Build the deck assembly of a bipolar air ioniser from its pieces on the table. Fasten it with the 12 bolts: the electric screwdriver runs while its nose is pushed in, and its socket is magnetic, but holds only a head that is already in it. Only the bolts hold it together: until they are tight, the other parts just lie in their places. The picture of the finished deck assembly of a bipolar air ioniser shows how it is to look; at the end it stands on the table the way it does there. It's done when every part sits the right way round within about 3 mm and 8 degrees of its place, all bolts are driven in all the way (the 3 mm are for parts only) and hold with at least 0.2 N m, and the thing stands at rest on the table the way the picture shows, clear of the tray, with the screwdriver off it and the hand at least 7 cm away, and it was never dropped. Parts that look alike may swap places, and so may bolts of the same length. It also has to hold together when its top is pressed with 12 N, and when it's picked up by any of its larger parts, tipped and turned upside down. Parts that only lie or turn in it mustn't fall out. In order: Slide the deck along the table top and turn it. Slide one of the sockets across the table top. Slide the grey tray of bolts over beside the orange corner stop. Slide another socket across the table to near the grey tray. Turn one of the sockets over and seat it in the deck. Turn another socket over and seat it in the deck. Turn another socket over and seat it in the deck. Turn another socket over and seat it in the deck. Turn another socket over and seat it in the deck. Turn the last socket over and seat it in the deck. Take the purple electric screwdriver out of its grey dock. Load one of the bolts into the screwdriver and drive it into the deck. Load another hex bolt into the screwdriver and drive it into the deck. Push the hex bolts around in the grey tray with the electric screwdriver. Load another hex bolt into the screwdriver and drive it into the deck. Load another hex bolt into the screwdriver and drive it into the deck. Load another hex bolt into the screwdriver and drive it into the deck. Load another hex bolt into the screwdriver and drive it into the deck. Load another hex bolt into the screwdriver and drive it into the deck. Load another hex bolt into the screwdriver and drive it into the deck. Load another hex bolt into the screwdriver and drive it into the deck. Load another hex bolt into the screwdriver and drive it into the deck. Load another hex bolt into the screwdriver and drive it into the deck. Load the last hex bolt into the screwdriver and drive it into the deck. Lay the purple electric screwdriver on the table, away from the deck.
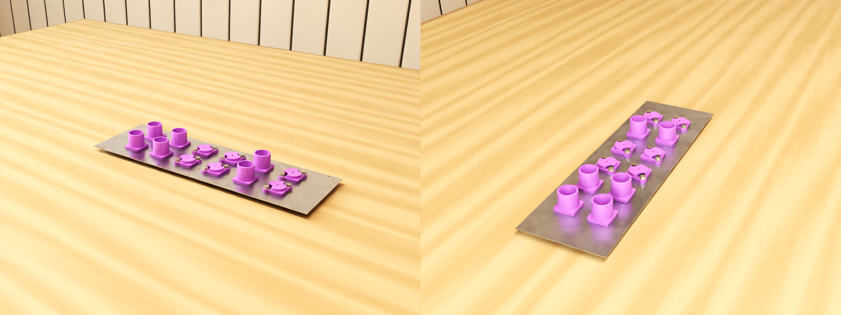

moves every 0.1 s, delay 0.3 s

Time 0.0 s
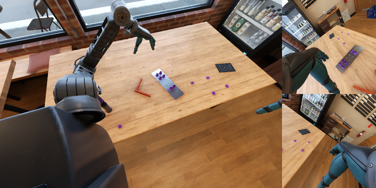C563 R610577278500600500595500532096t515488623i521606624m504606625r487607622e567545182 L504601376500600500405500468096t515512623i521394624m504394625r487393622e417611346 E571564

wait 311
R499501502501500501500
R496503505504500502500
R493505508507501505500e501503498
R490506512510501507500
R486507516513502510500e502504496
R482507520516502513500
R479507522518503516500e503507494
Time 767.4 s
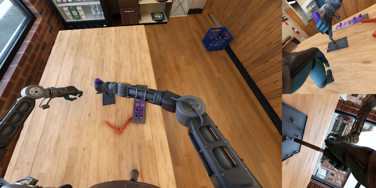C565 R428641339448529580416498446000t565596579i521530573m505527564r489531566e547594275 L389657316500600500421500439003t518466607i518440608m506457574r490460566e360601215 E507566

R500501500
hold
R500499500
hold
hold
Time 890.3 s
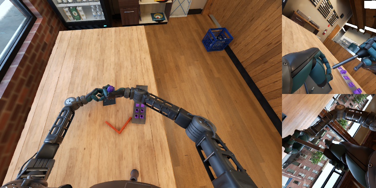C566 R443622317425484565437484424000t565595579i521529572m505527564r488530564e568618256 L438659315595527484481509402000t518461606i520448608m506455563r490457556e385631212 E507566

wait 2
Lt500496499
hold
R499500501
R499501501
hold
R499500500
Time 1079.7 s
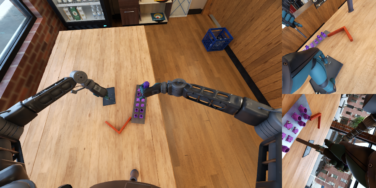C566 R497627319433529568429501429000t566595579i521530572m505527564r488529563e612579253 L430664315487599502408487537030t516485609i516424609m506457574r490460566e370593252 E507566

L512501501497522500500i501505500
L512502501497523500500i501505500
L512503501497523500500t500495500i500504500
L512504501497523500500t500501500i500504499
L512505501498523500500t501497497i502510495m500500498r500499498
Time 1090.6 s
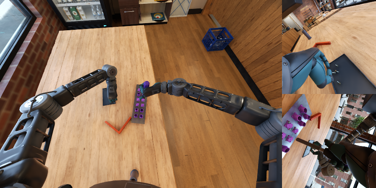C565 R498627324433529568429501430000t566595579i521530572m505527564r488529563e612579257 L448670319491600501500499600002t517466606i519440608m506457574r490460566e400599281 E507566

L499501500500500500500
L500500500
hold
hold
hold
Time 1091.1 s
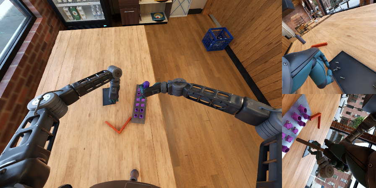C565 R498627324433529568429501429000t566595579i521530572m505527564r488529563e612579257 L449671319491600501507500600003t518466606i518440608m506457574r490460566e402599282 E507566

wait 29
Lt500501500i500499500
L498498500500495500500t500507501i499493500
L493496500501487500500t500505500i499496500
L490494500502481500500t499511500i498489500
L489493500503480501500t499507501i499493500
L489493500503480501500t499509500i499489499
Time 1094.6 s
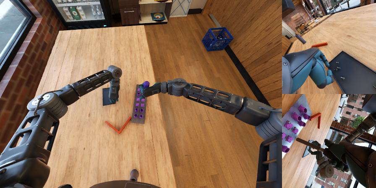C565 R498627324433529568429501429000t566595579i521530572m505527564r488529563e612579257 L449670319491600500501500600009t518470607i518436608m506457574r490460566e400599280 E507566

L490494499502479500500t498508503i499495502
L489494499502478500500t498509504i498490506e479493488
L488494500503478500500t499509509i499490511
L487494500503477500500t500505506i500492509
L487496499503477500500t500506510i500493510
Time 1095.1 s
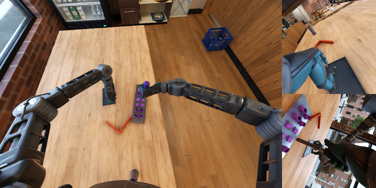C565 R498627324433529568429501429000t566595579i521530572m505527564r488529563e612579257 L443667319490599502463495593028t516483609i516423609m506457574r490460566e389597274 E507566

L488496500503477500500t500507508i500495507
L488497500502476500500t500508506i500496503
L488498500503476500500t503506503i500496501
L488500500503477500500t502503501
L488500500503477500500t501502500
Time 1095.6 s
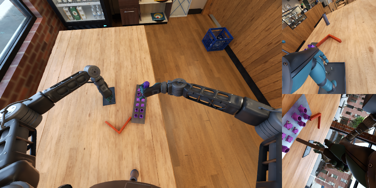C566 R497626319433529568429501429000t566595579i521530572m505527564r488529563e612578253 L436664315488599502427490568048t515496622i515409625m506457574r490460566e377594260 E507566

L488500500503477500500t498501500
L488501499503478500500
L489501499503479500500
L492501499502485500500
hold
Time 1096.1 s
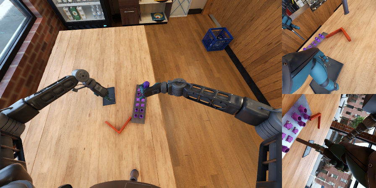C566 R497626319433529568429501429000t566595579i521530572m505527564r488529563e612578253 L429663315487599502405487529055t516501624i515405625m506457574r490460566e368590250 E507566

L500500501
hold
hold
hold
hold
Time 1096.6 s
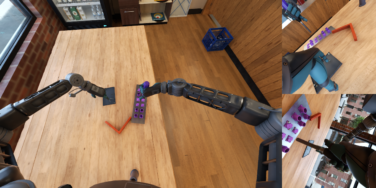C566 R497626319433529568429501429000t566595579i521530572m505527564r488529563e612578253 L426664314486599502402486512055t515501624i515405625m506457574r490460566e365588247 E507566

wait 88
L500501499
L500502498
L500503497
L500503496
L500503496
L500503497
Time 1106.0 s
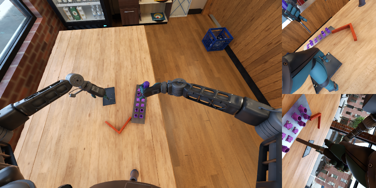C566 R497626319433529568429501429000t566595579i521530572m505527564r488529563e612578253 L426664314486599502402486513055t515501624i515405625m506457574r490460566e365588246 E507566

L500503497
L499503497
L499504497
L500504498
L501505499
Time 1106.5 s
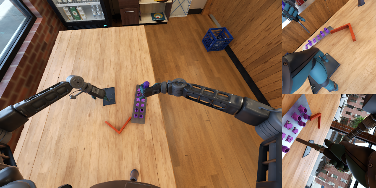C566 R497626319433529568429501429000t566595579i521530572m505527564r488529563e612578253 L426666312486599502402486513055t515501624i515405625m506457574r490460566e364588245 E507566

L501505500
L500504500e500498502
hold
L499501501
L500502500
